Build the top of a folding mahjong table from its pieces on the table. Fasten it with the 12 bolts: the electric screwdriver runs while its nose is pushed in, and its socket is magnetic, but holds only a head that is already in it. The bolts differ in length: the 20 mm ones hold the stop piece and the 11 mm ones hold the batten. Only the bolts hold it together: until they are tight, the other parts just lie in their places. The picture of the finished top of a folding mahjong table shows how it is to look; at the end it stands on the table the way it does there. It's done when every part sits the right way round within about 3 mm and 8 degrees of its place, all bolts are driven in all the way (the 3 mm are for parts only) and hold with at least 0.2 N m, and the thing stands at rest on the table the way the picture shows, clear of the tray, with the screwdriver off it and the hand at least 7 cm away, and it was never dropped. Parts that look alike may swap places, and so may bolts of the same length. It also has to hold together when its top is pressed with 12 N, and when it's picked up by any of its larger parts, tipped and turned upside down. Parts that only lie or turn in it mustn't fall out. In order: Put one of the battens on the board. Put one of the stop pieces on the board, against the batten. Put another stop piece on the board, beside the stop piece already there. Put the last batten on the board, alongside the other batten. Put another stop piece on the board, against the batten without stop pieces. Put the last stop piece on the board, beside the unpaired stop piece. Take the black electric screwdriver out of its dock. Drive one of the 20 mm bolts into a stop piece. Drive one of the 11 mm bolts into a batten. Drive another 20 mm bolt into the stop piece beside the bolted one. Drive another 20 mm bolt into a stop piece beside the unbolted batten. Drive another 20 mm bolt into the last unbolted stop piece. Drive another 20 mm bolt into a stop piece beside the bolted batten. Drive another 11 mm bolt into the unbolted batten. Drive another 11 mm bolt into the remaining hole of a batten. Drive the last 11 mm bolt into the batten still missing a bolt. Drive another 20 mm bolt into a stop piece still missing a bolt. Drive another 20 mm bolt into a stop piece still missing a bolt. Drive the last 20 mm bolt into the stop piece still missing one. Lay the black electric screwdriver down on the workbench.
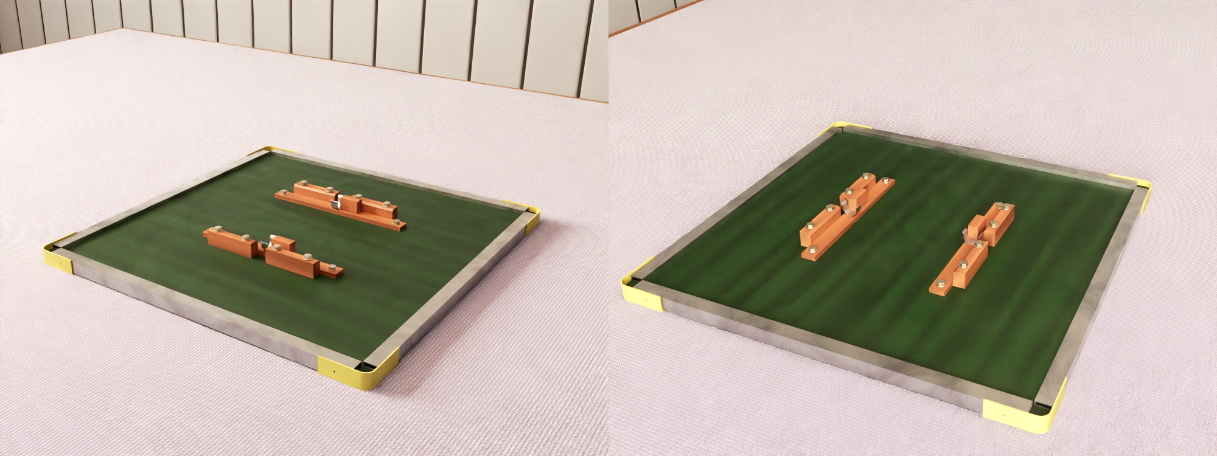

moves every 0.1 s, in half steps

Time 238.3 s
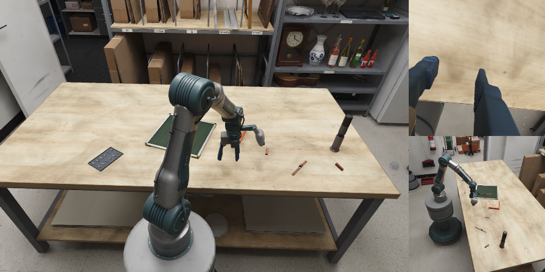C539 R541716469513599498599487493066e490592408

B499437500
B500443500
B500449500
B500457499
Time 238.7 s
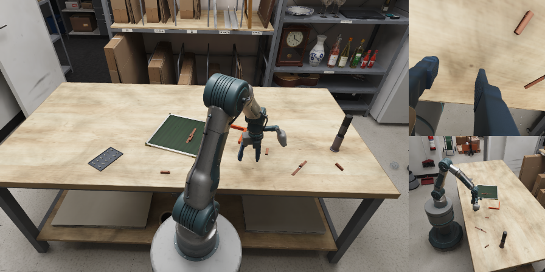C539 R564716469513599498599487493066e514592408

B500465499
B500473500
B500482500
B500492500
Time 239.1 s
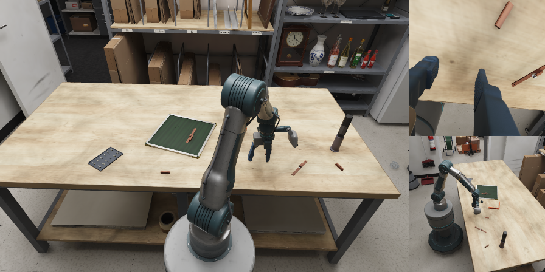C539 R575716468513599498599487493066e526592407

hold
hold
hold
hold
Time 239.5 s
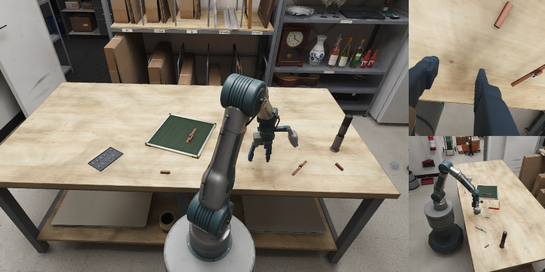C539 R575716468513599498599487493066e526592407

hold
hold
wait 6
R495490502500494500500
R488480505498486499500
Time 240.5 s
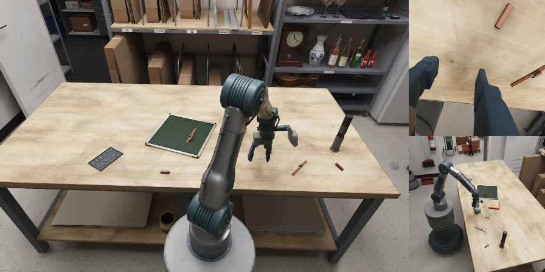C539 R574715469513599498599487496066e526592407

R478478511496466500500
R467484517493448501500
R457492523490432502500
R449496525489422503500
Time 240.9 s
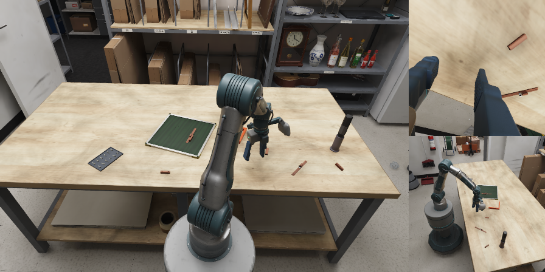C539 R567713473514599497592488536066e523591407

R447498525487418503500
R448498523489416503500
R446498522489416503500
R446498522489416503500
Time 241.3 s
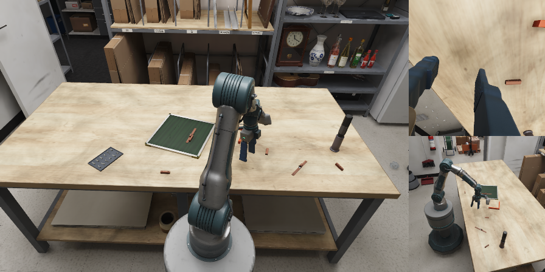C539 R556713478513599496554496584066e520592409

R444498521490416502500
R445500519489416503500
R444500516489416503500
R443502516487416503500
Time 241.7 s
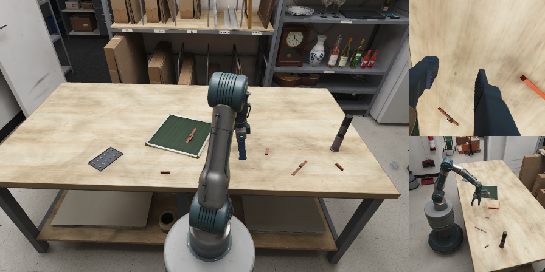C539 R545713482514599496495504600066e516592411

R442502513487416503500
R442500513487418503500
R444500512489418503500
R444502509488416505500
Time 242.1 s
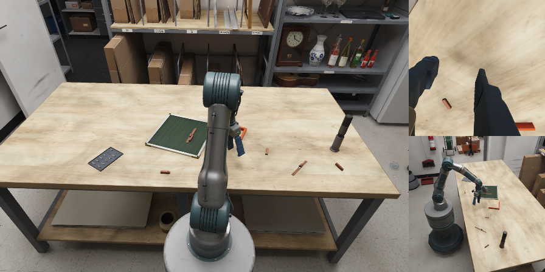C539 R534714485515599496445512582066e512592413

R443502507487416504500
R443502507487416503500
R442502504487416503500
R441502501487418503500
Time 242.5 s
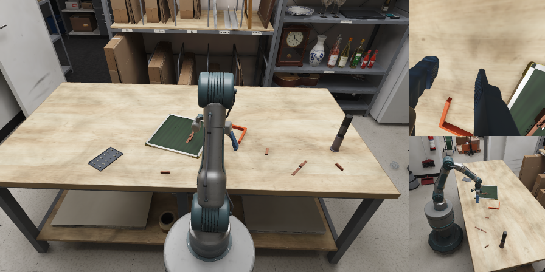C539 R521715487516599495405517526066e507592414

R444502500487418504500
R445502499487416504500
R445504499487416504500
R444504496486416502500
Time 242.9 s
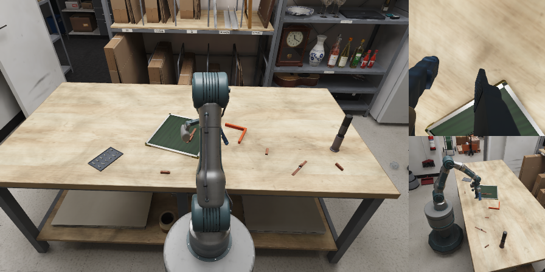C539 R509716487517599495408514464066e503593415

R444504496486418502500
R443504493486418502500
R444504491485416503500
R442504491485416503500
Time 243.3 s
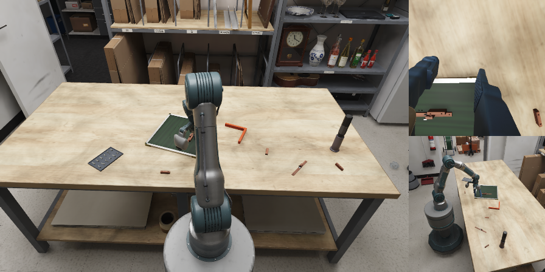C539 R497717486518598495446506416066e498593416

R442504491486418502500
R444502487486418502500
R446502486485416503500
R447502484485416503500
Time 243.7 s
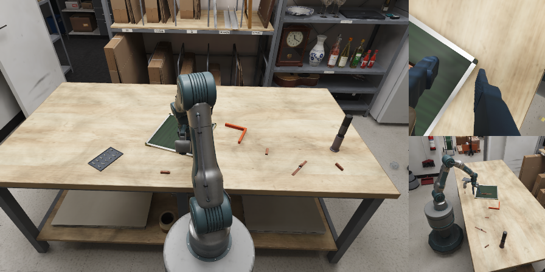C539 R486718484520598496496497400066e493594416

R448502483484418501500
R451502482484418501500
R451504482484418501500
R448506478484416501500
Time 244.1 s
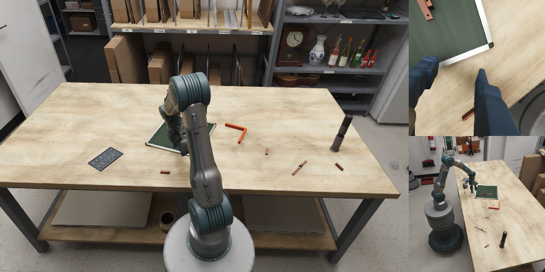C539 R474719480522598497560484422066e488594415

R449506476484418501500
R452506475484420501500
R458506476486428502500
R464506477487438503500
